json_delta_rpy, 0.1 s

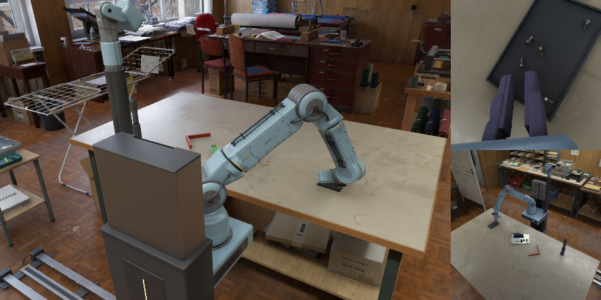R 569 -256 796, 62 44 -64, 58 -81 0, 13. Base. Camera -696 -570 1543, 75 49 -44, 54 -84 -2

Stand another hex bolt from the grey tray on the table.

{"arm": {"position": {"x": 2.2, "y": 1.5, "z": -2.0}}}
